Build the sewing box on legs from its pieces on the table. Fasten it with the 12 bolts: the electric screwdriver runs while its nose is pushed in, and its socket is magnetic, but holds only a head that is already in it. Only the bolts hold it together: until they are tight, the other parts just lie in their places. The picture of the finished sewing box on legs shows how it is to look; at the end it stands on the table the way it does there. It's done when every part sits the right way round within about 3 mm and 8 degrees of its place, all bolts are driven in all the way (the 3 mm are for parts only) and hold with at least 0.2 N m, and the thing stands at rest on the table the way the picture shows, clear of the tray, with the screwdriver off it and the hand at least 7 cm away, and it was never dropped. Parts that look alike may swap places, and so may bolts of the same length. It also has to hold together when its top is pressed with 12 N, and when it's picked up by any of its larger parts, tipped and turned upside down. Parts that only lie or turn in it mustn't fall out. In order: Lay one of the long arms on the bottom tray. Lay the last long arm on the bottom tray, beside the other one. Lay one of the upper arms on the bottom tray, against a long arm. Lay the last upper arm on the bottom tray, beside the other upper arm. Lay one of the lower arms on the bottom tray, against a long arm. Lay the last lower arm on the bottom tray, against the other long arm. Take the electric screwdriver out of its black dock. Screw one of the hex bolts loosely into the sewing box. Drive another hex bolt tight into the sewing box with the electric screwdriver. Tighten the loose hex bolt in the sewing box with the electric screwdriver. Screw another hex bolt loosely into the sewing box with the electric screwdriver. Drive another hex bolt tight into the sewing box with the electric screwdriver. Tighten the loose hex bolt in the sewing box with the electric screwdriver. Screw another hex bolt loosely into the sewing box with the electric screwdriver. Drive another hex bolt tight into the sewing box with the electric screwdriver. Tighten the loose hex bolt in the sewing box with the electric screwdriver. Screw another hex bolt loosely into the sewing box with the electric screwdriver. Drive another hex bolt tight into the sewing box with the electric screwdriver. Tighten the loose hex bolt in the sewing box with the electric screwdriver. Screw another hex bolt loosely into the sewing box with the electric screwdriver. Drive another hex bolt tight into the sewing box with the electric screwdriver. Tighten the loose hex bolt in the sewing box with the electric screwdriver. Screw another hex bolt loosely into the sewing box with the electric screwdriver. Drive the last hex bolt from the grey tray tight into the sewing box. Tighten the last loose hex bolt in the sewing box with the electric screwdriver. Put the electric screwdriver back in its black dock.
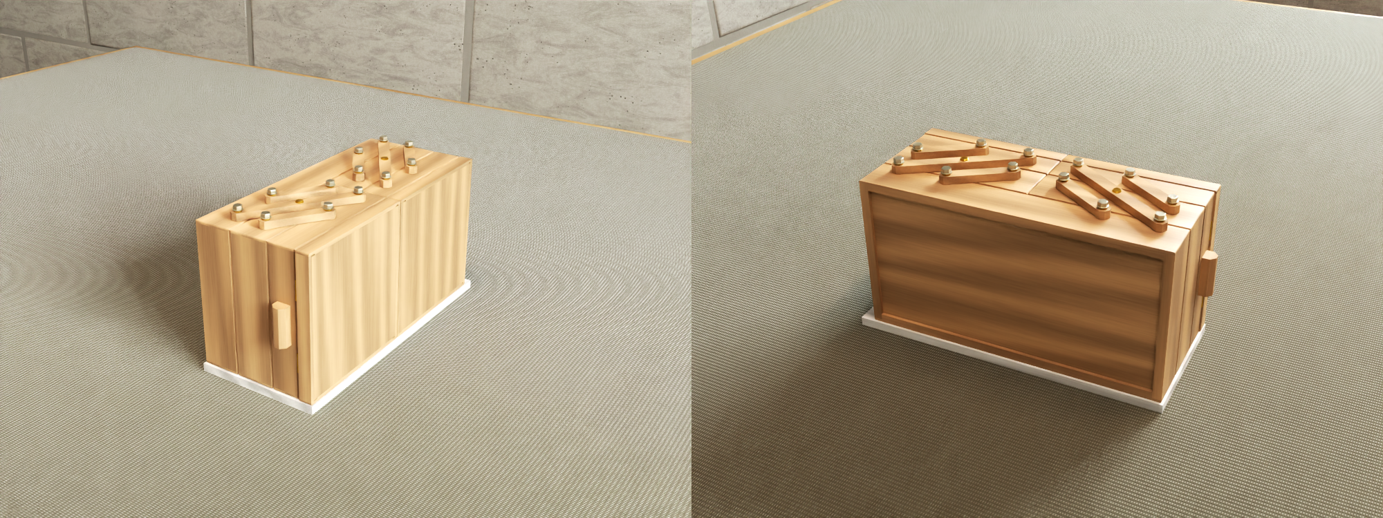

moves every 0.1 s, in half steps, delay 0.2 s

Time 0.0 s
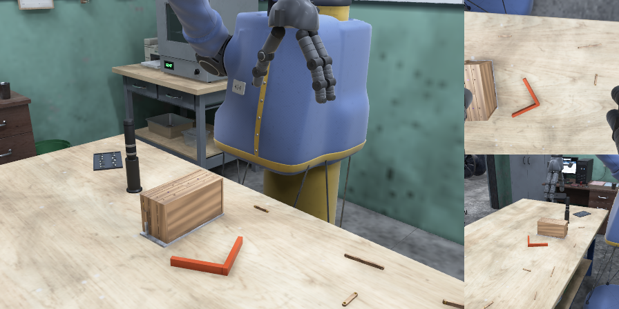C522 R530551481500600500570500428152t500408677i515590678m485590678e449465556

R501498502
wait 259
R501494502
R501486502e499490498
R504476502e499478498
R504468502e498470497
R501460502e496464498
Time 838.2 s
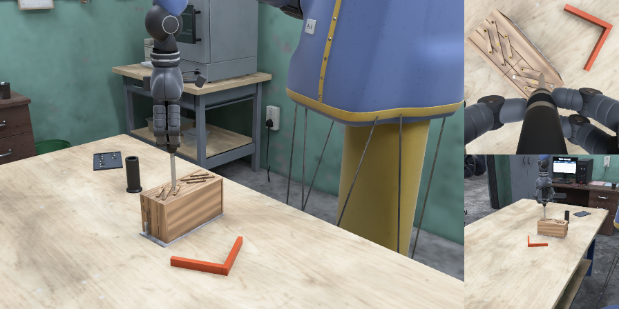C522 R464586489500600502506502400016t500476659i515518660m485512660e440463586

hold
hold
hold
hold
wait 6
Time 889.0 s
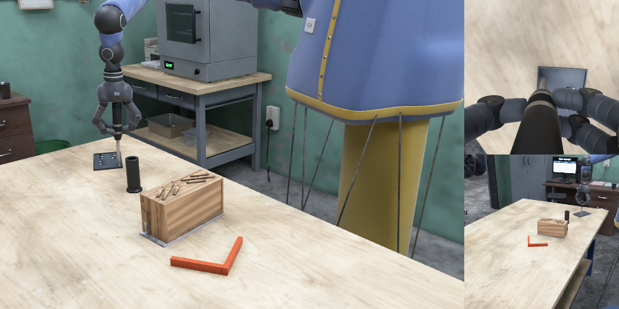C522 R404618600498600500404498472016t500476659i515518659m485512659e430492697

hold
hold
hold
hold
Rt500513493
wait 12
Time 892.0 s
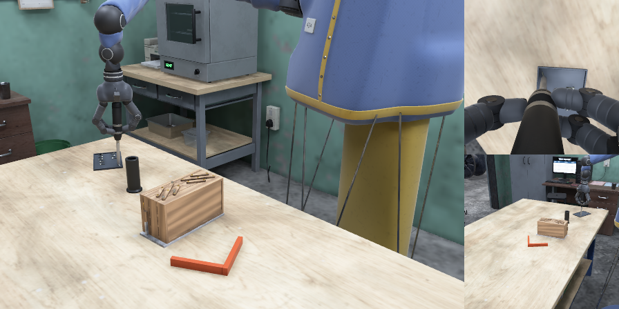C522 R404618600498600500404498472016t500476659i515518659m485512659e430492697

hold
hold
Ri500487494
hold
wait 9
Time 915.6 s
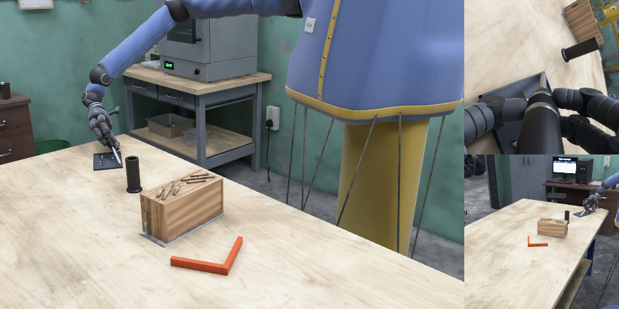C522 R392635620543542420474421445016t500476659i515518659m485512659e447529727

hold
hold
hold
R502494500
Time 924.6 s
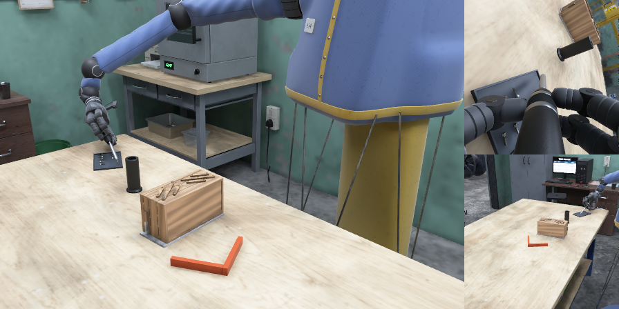C522 R389631621543542420475421444016t500476659i515518659m485512660e448532728

hold
hold
hold
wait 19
Ri500486492
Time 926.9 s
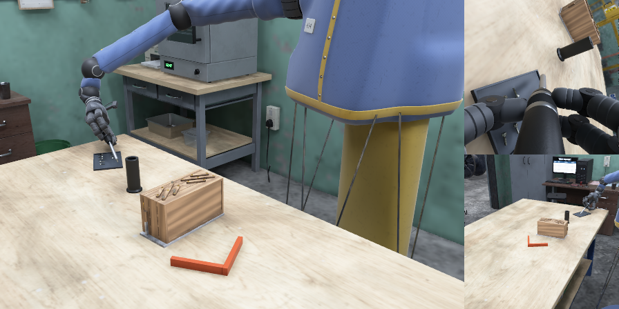C522 R389631621543542420475421444016t500476659i515518659m485512660e448532728

hold
Rm500494497
hold
hold
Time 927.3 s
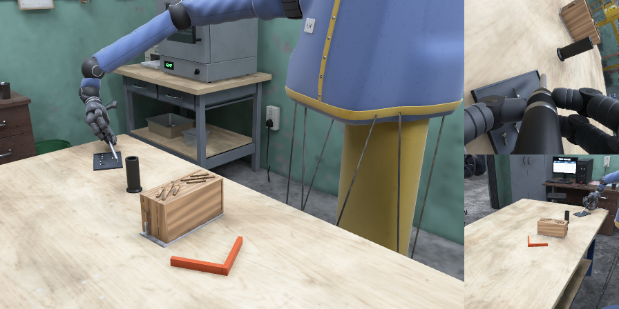C522 R389631621543542420475421444016t500476659i515518659m485511660e448532728

hold
hold
hold
hold
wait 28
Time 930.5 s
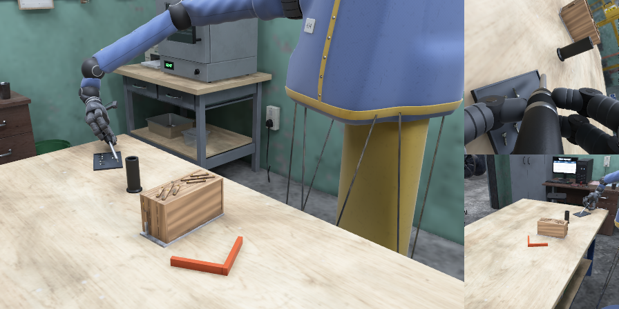C522 R389631621543542420475421444016t500476659i515518659m485511660e448532728

hold
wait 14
R504480498502502502500
R504456496506502504500
R506430494512500506500
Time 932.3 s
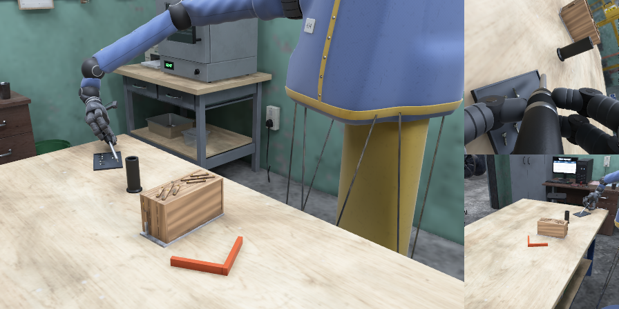C522 R389631621543543420475421444016t500476659i515518659m485511660e449532729

R506408492516500506500e504448514
R506396488516500506500
R510392486518500508500
R518398476520500508500
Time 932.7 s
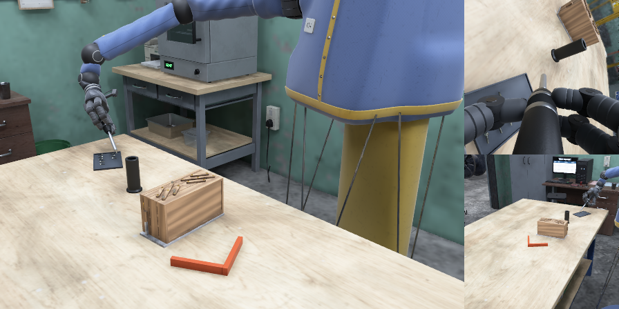C522 R390612619540552425478426437016t500476659i515518659m485511660e452522734

R525404462520500508500e498456502
R535416445520498508500
R543432431522498508500
R549450421520500508500
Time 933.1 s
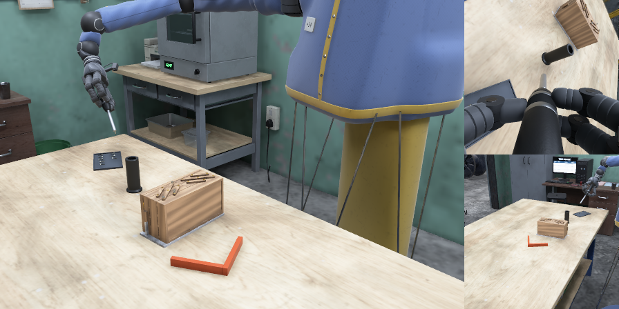C522 R394595613536564432481433428016t500476659i515518659m485511660e453513736

R555464417518500508500
R557472417518500508500e471482464
R557478415518500508500
R557480413516500508500
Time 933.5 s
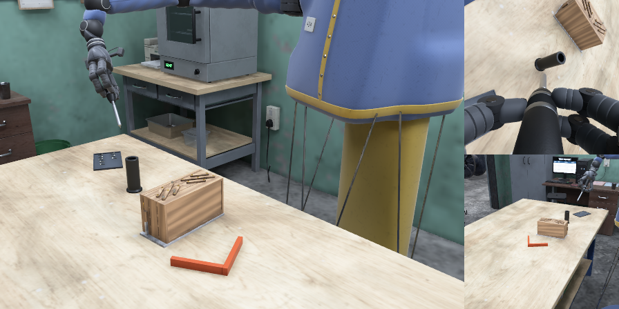C522 R404586597531575442485444419016t500476659i515518659m485511660e448508730

R557480411516502508500
R557486413516502508500e455480429
R557486413516500508500
R557486413516500508500
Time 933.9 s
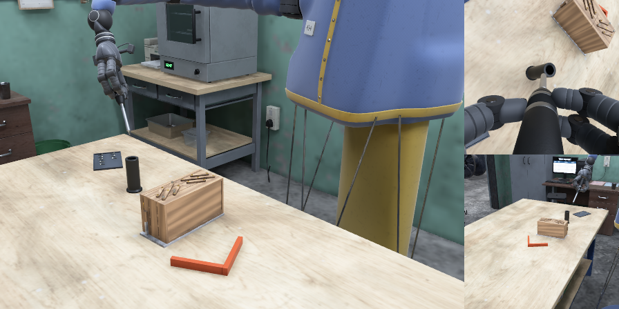C522 R416583578525584452487454412016t500476659i515518659m485511660e438505716

R557488413516502508500e455478405
R557484411516502508500
R557486413516500508500e460470387
R557488413516500508500
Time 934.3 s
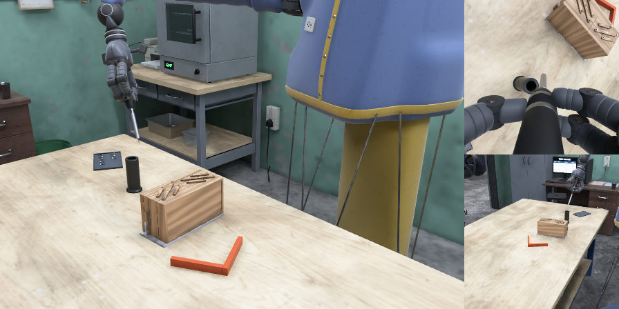C522 R429581557519591464489466407016t500476659i515518659m485511660e428499694

R557490413516502508500e470462376
R557490413516502508500e480434370
R557488415516500508500e490432364
R557488415516500508500
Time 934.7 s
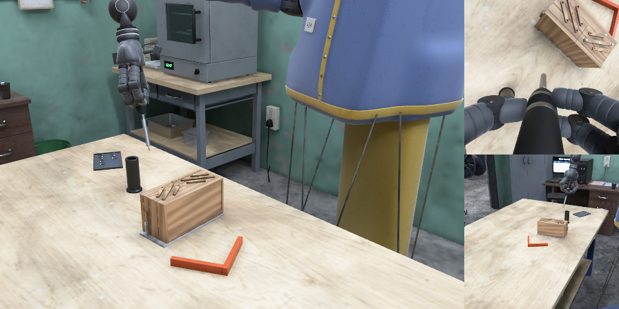C522 R439580540514595474490475404016t500476659i515518659m485511660e421489666

R557490415516502508500e500466358
R557492413516502508500
R557494411516500508500e518468352
R557496415516500508500e532452356
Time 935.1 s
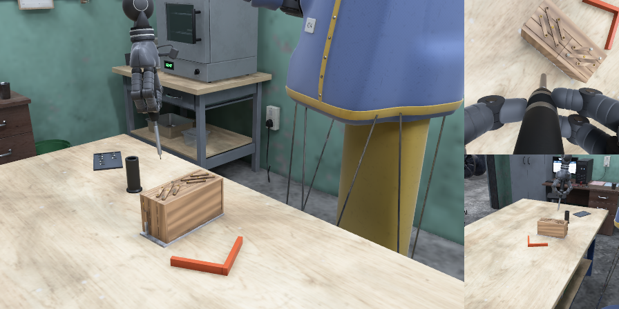C522 R451579522508599486490486401016t500476659i515518659m485511660e422479634

R553496421514502510500e552418363
R545502435512502508500e560410381
R531514456510500506500e551434413
R514516478506500504500e533462446
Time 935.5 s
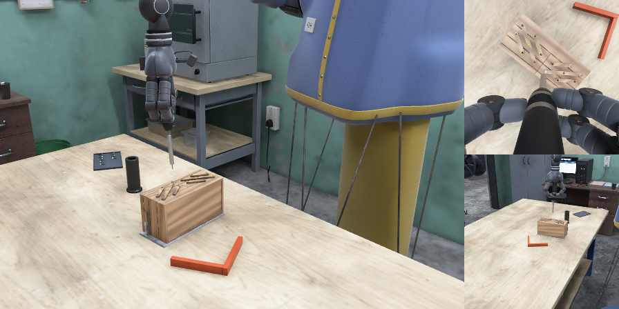C522 R463580503502600499490499401016t500476659i515518659m485511660e432464604

R504508494
hold
hold
hold
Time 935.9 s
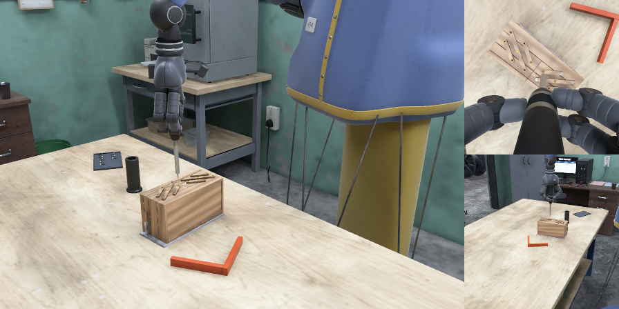C522 R465582500500600502490502401016t500476659i515518659m485511660e436458597

hold
hold
hold
hold
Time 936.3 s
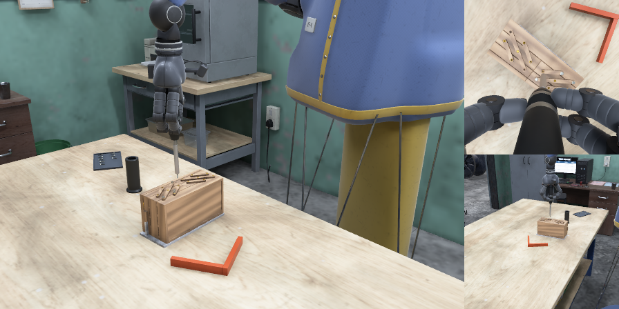C522 R465582500500600501490501401016t500476659i515518659m485511660e436459597

hold
hold
hold
hold
hold
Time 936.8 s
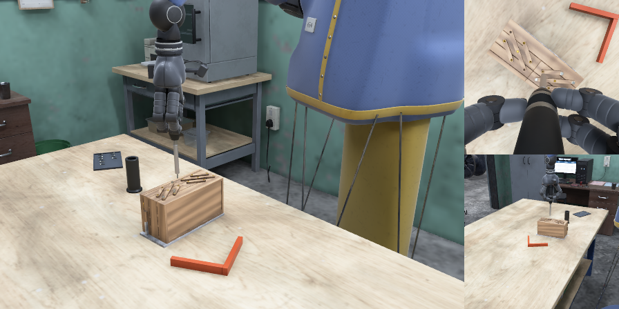C522 R465582500500600501490501401016t500476659i515518659m485511660e436459597

hold
hold
hold
hold
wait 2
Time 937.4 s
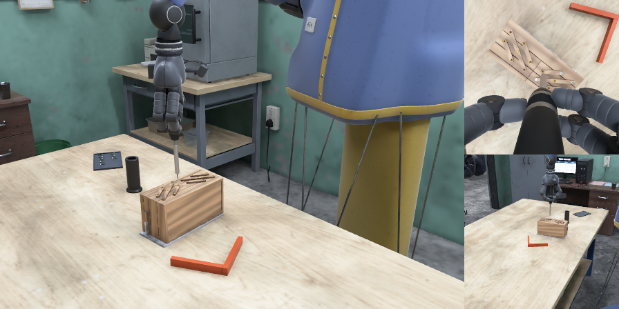C522 R465582500500600501490501401016t500476659i515518659m485511660e436459597

Rm500494496
hold
hold
hold
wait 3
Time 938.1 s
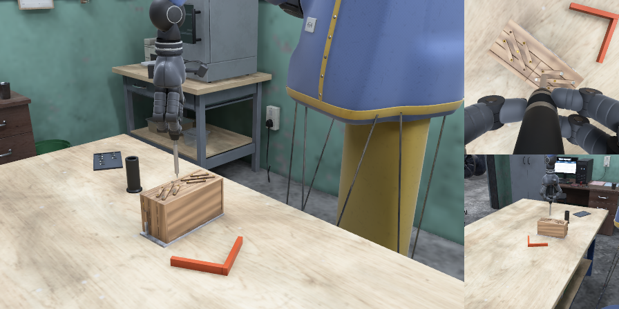C522 R465582500500600501490501401016t500476659i515518659m485511659e436459597

hold
Rm500494497
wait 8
Ri500486492
hold
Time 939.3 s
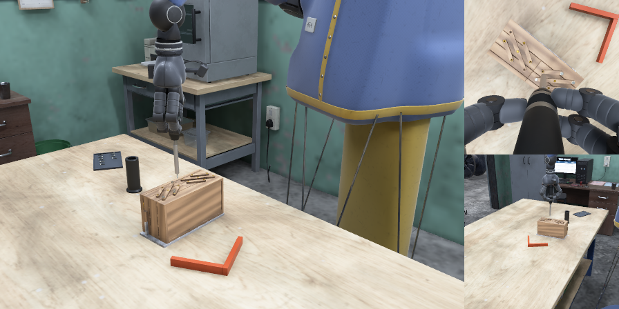C522 R465582500500600501490501401016t500476659i515518659m485511659e436459597

hold
hold
hold
hold
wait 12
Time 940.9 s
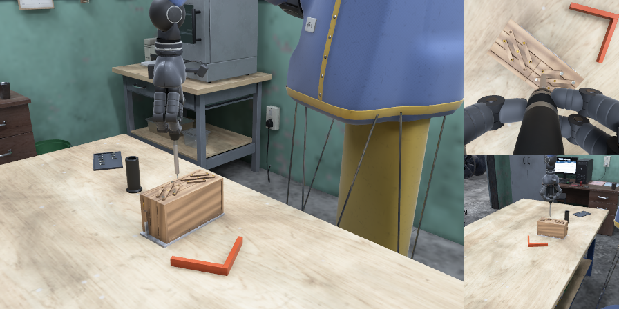C522 R465582500500600501490501401016t500476659i515518659m485511659e436459597

hold
hold
hold
hold
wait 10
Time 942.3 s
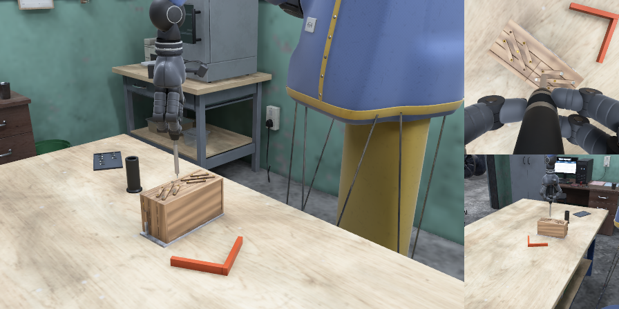C522 R465582500500600501490501401016t500476659i515518659m485511659e436459597

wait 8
Rt500512495
hold
hold
Rt500512494
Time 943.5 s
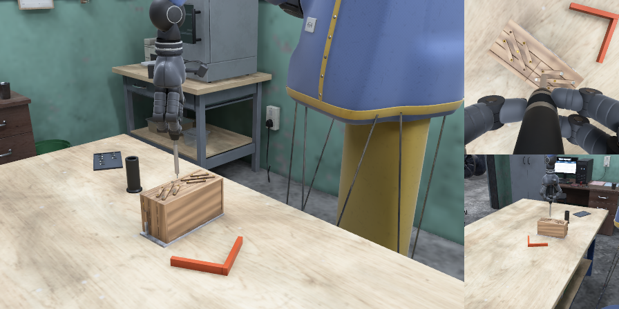C522 R465582500500600501490501401016t500476659i515518659m485511660e436459597

hold
hold
hold
hold
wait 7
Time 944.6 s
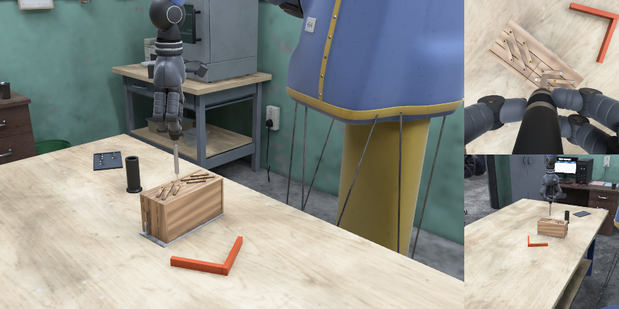C522 R465582500500600501490501401016t500476659i515518659m485511660e436459597

hold
hold
hold
hold
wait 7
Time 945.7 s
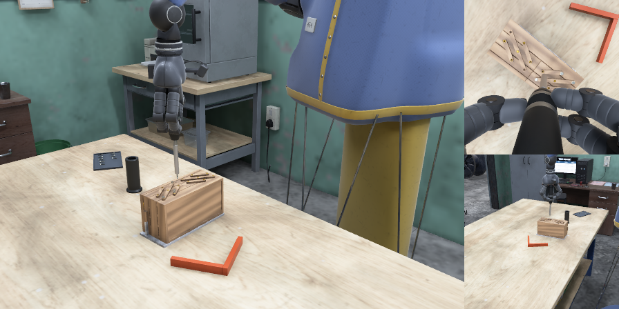C522 R465582500500600501490501401016t500476659i515518659m485511660e436459597

hold
hold
hold
hold
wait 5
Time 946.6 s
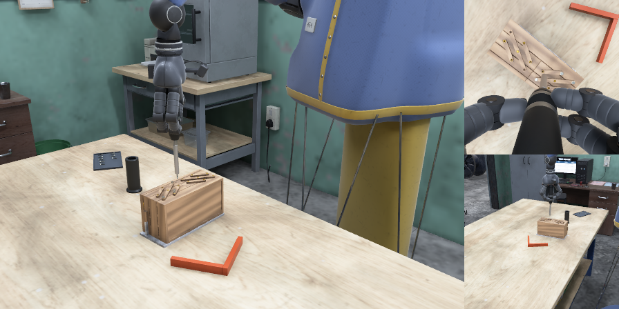C522 R465582500500600501490501401016t500476659i515518659m485511660e436459597

hold
hold
hold
hold
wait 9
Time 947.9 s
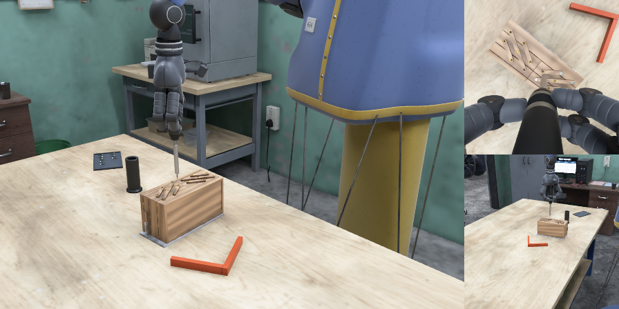C522 R465582500500600501490501401016t500476659i515518659m485511660e436459597

hold
hold
hold
hold
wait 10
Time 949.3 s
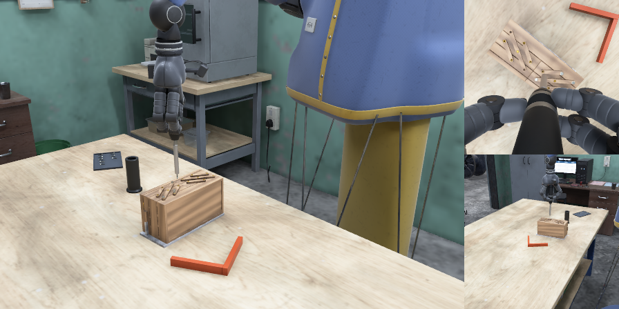C522 R465582500500600501490501401016t500476659i515518659m485511660e436459597

hold
hold
hold
hold
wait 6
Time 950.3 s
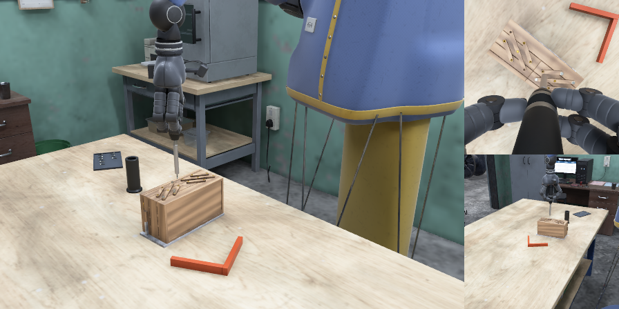C522 R465582500500600501490501401016t500476659i515518659m485511660e436459597

hold
hold
hold
hold
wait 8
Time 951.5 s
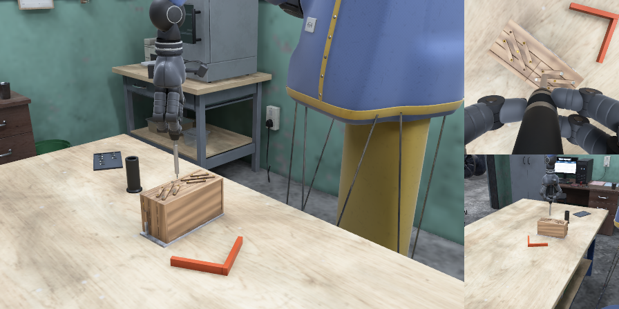C522 R465582500500600501490501401016t500476659i515518659m485511660e436459597

hold
hold
hold
hold
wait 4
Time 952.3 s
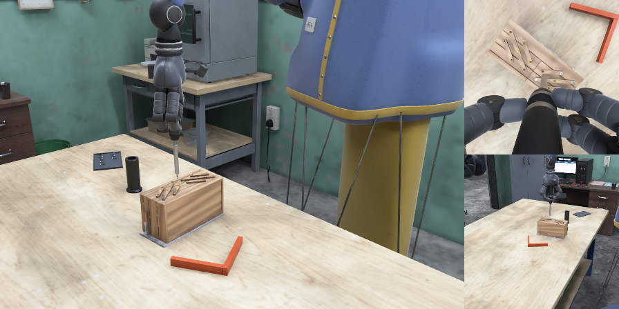C522 R465582500500600501490501401016t500476659i515518659m485511660e436459597

hold
hold
hold
hold
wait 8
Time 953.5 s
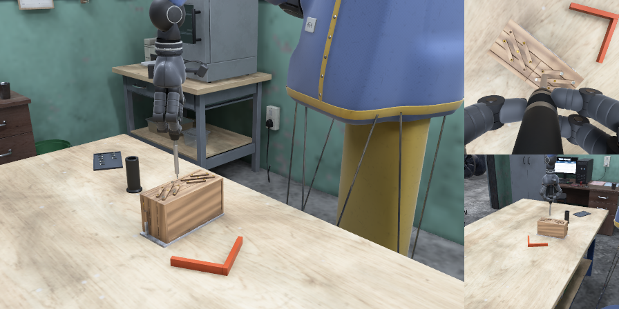C522 R465582500500600501490501401016t500476659i515518659m485511660e436459597

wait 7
Rm500495497
hold
hold
hold
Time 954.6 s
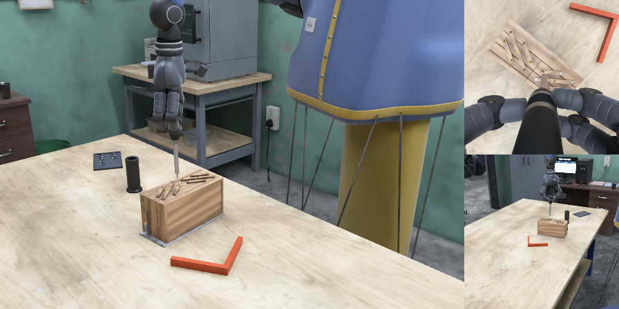C522 R465582500500600501490501401016t500476659i515518659m485511660e436459597

hold
hold
hold
hold
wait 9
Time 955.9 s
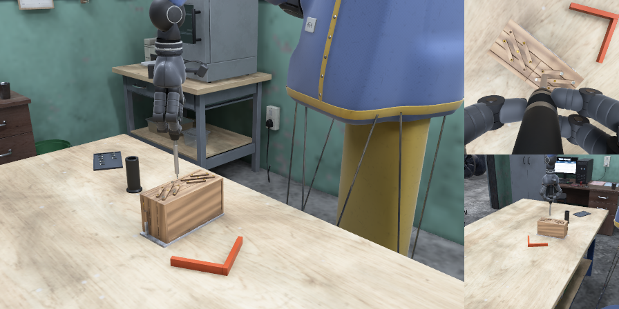C522 R465582500500600501490501401016t500476659i515518659m485511660e436459597

hold
hold
hold
hold
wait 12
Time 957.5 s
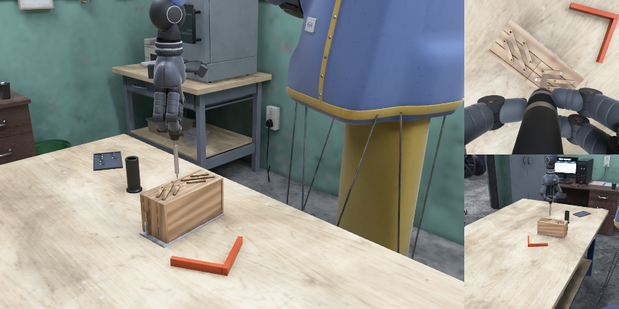C522 R465582500500600501490501401016t500476659i515518659m485511660e436459597

hold
hold
hold
hold
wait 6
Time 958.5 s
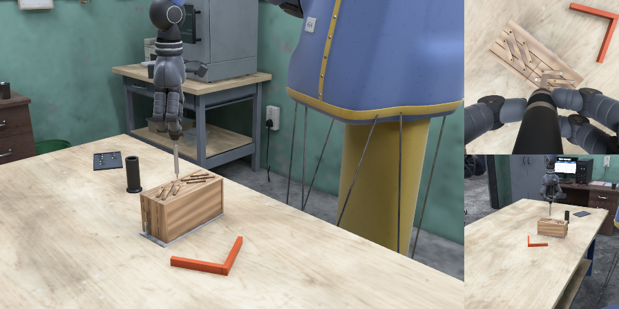C522 R465582500500600501490501401016t500476659i515518659m485511660e436459597

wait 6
Rt500513493
hold
hold
hold
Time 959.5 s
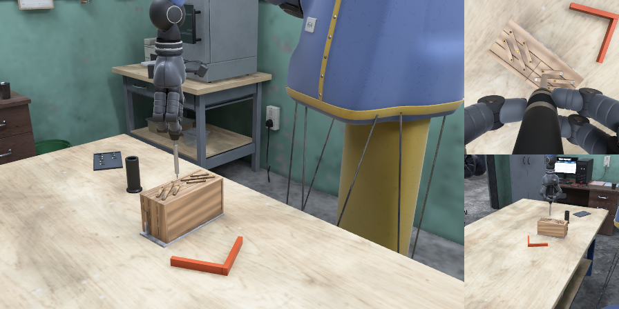C522 R465582500500600501490501401016t500476659i515518659m485511660e436459597

hold
hold
Rt500512494
hold
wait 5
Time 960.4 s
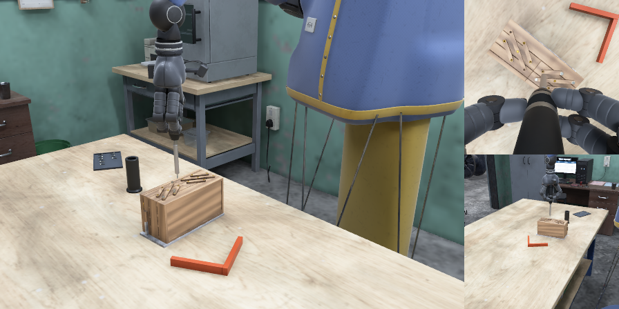C522 R465582500500600501490501401016t500476659i515518659m485511660e436459597

hold
hold
hold
hold
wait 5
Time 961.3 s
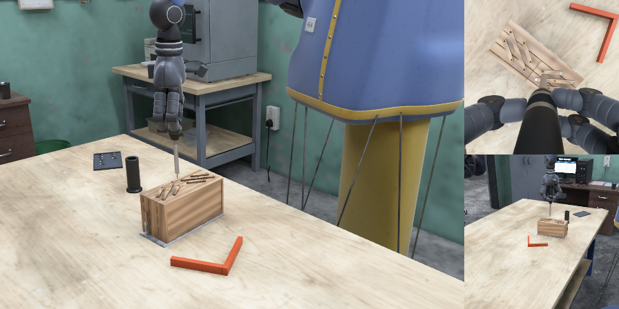C522 R465582500500600501490501401016t500476659i515518659m485511660e436459597

R504500500
R504506500
R504512500
R506516502
R506512502
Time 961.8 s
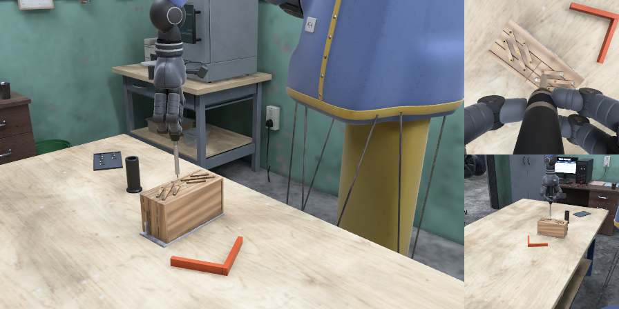C522 R465584500500600501490501401016t500476659i515518659m485511660e436460597

R504504500
hold
hold
hold
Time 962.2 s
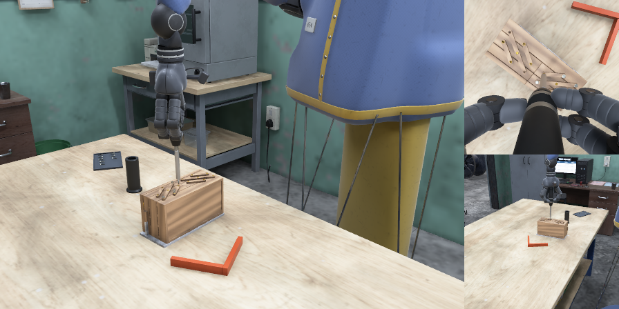C522 R465586500500600501490501401016t500476659i515518659m485511660e435461596

hold
hold
hold
hold
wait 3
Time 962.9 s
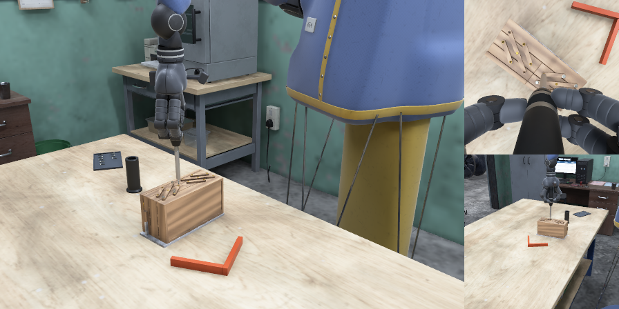C522 R465586500500600501490501401016t500476659i515518659m485511660e435461596

hold
hold
hold
hold
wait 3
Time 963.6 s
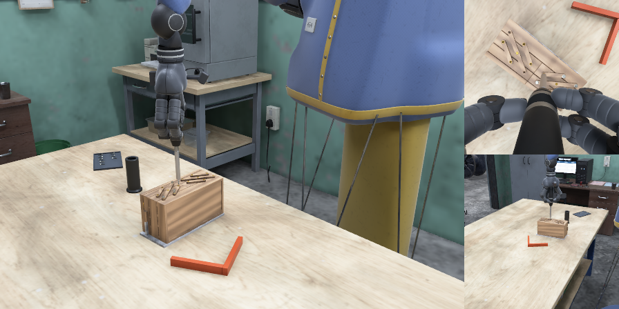C522 R465586500500600501490501401016t500476659i515518659m485511660e435461596

hold
hold
hold
hold
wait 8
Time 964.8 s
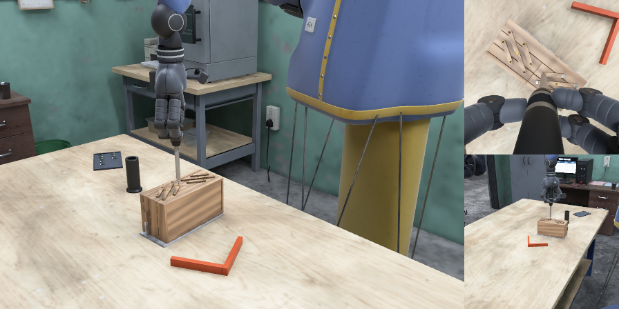C522 R465586500500600501490501401016t500476659i515518659m485511660e435461596

hold
hold
hold
hold
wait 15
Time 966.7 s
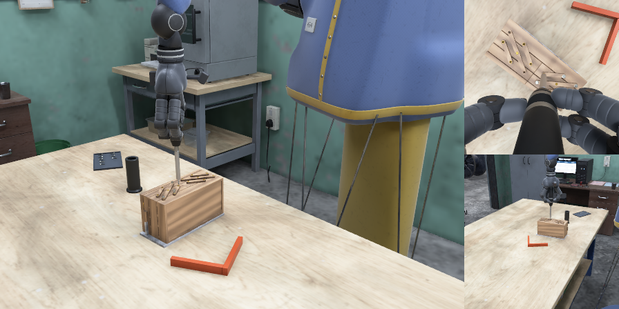C522 R465586500500600501490501401016t500476659i515518659m485511660e435461596

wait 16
R502498500
R502500498
R502502498
R502504498
R502504500
hold
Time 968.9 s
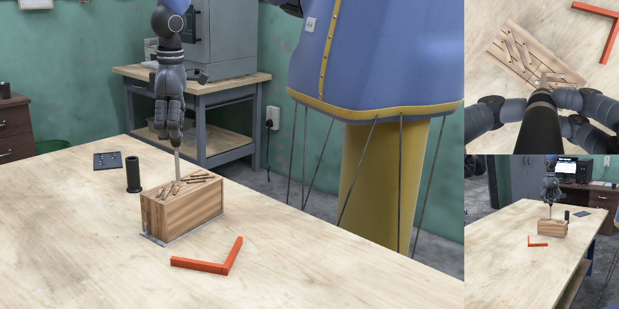C522 R465587500500600501490501401016t500476659i515518659m485511660e435462596

hold
hold
hold
hold
